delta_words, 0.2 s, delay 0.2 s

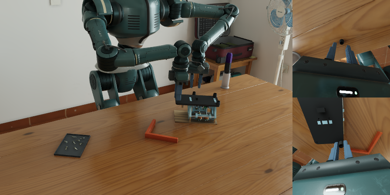R 159 569 1312, -1 100 0, 14 0 -99, 16. L 282 636 1617, 0 100 0, -100 0 -2, 30. Base. Camera 688, 2 40 91, 100 -4 0

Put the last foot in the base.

R right 3 down 10 near 1 close 16 L left 2 down 19 near 2 B500500500
